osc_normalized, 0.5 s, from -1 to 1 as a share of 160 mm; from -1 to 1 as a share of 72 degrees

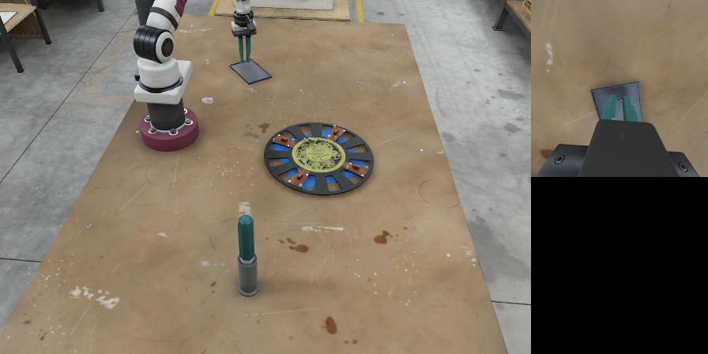R 169 431 787, 0 0 -100, 93 36 0, 12. Camera 385 -996 1563, -7 72 -69, 100 10 0

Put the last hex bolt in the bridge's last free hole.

[0.021, -0.052, -0.001, 0.000, -0.001, -0.260, 0.99]
